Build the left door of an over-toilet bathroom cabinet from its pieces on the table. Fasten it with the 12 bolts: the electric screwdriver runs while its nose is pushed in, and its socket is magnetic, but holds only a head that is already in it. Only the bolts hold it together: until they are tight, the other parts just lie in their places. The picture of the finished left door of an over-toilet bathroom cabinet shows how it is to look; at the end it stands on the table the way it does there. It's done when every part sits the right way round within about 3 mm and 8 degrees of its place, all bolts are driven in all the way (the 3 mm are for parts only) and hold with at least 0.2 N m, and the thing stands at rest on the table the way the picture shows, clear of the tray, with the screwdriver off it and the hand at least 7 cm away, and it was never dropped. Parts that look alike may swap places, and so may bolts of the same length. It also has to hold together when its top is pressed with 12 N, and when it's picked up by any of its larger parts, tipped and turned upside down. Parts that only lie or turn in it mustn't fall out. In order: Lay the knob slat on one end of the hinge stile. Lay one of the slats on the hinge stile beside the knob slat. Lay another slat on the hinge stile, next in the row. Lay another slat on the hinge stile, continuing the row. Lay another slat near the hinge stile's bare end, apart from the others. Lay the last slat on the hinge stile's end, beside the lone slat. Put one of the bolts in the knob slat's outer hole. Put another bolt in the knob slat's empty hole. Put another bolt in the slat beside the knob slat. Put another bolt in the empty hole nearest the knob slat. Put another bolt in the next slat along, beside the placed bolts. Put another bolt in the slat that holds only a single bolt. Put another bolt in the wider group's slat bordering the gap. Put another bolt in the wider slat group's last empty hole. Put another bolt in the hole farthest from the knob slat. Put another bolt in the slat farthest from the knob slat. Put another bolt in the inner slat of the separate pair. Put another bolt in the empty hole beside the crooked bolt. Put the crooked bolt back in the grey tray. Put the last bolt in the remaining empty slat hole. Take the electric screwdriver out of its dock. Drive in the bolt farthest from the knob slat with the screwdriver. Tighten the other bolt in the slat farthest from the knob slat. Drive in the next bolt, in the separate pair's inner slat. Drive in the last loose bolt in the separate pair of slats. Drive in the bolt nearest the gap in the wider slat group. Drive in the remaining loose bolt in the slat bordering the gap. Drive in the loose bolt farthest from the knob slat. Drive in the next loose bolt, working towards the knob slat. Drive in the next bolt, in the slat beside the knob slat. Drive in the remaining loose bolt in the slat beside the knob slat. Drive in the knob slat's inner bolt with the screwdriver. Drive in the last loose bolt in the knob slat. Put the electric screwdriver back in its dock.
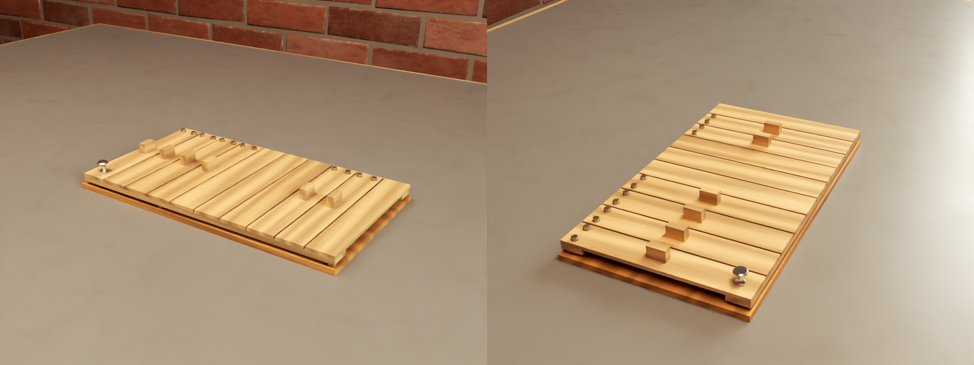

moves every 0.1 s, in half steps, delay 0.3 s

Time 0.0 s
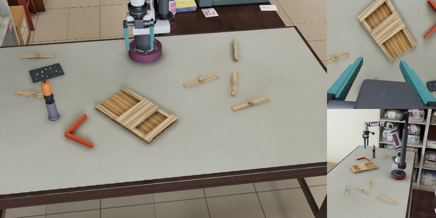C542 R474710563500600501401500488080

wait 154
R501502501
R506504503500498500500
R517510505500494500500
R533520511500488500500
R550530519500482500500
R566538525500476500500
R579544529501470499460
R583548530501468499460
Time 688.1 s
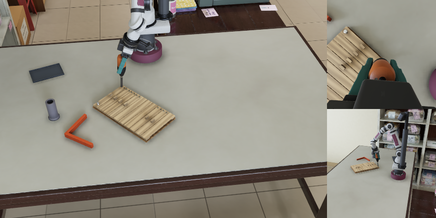C542 R449753589463592511506491599037

R518504484515498516500
R515502487510500512500
R508500491506500508500
R503492497500498503500
R496486502496498496500
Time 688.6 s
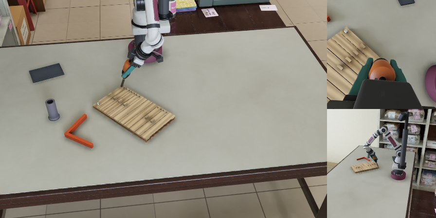C542 R454754585446580525509475597037

R496484504494500495500
R497484503
R496478499500500497500
R491464495
R478452488501498496500
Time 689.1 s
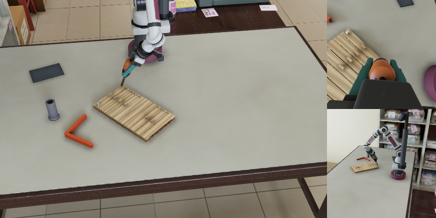C542 R454752584446581524508477597037

R455448478501496490500
R436448469501492484500
R426452462499490483500
R420458460499486483500
R416464458496484483500
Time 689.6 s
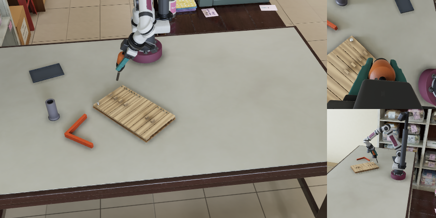C542 R447741581452585523505476597037

R415468457495482485500
R415470454494480486500
R414472451492478488500
R413476453491476489500
R412480454490474491500
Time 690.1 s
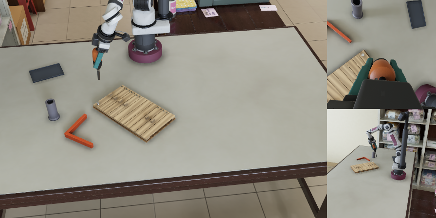C542 R425731570465592516487479597037

R412482451488472492500
R410484450490470493500
R410490453488470495500
R410500453487470496500
R415506454486472498500
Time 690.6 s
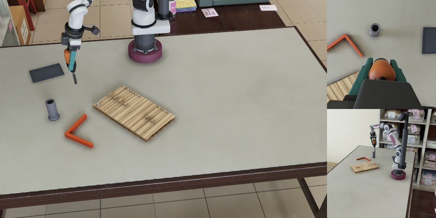C542 R402726557474597501463489592037

R429516462487476499500
R452530475490484502500
R475534485494490503500
R490522493
R498510496
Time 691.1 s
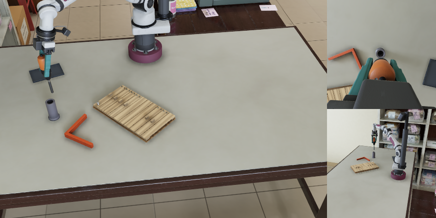C542 R381728547480597486442499581037

R501504499
hold
hold
hold
hold
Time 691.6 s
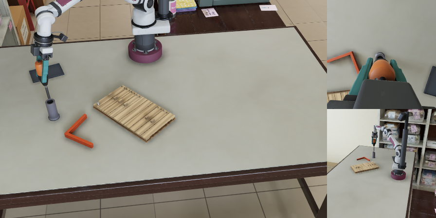C542 R379732545479596484440500580037

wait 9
R500504500
R500510500
R500520500
R500530500
R500538500
R500540500
R500540500
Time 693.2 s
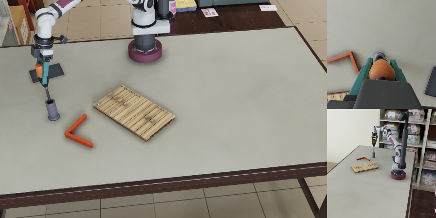C542 R379735545479596484440500580037

R500540500
R500540500
R500540500
R500538500
R500532500
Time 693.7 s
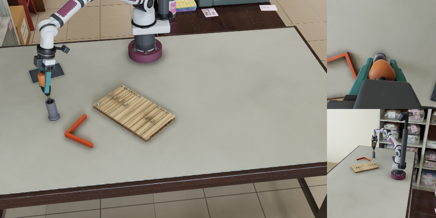C542 R379746545479596484440500580037

R499524501
R501514501
R500504500
hold
hold
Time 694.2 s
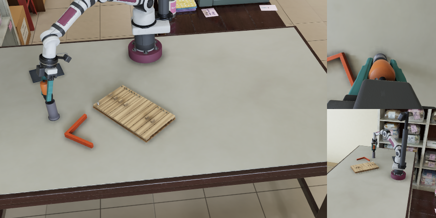C542 R379756545479596484440500580037

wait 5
R497502500500500500519
hold
hold
R500502500
hold
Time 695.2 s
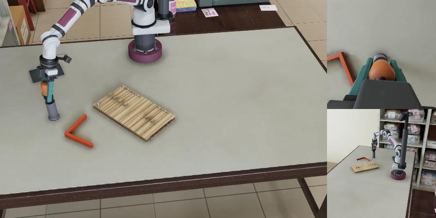C542 R379757545480597484440501580037

hold
R500498500
R500492500
R500484500
R500468500
R500452500
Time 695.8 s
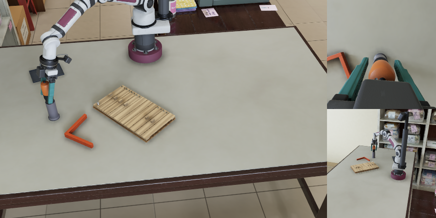C542 R379757545479597484440500580056

R500436500
R500430500
R500438500
R500450500
R500468500
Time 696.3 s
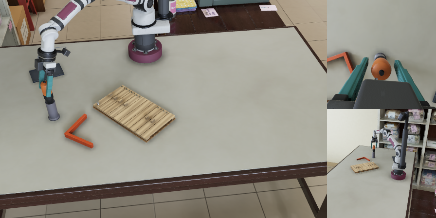C542 R379746545479596484440500580056

R500484500
R500494500
hold
hold
hold
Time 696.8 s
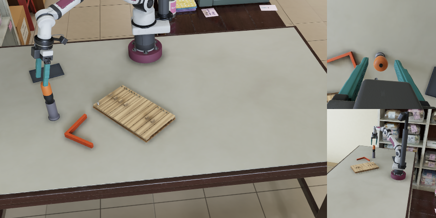C542 R379735545479596484440500580056

hold
hold
hold
hold
hold
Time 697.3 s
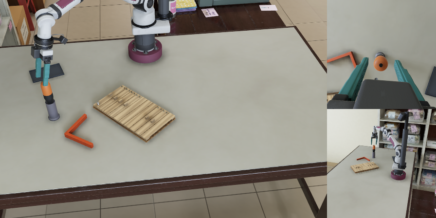C542 R379735545479597484440500580056

hold
hold
hold
hold
hold
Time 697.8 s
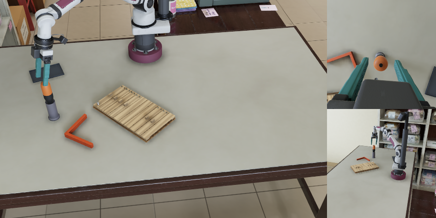C542 R379735545479597484440500580056

done
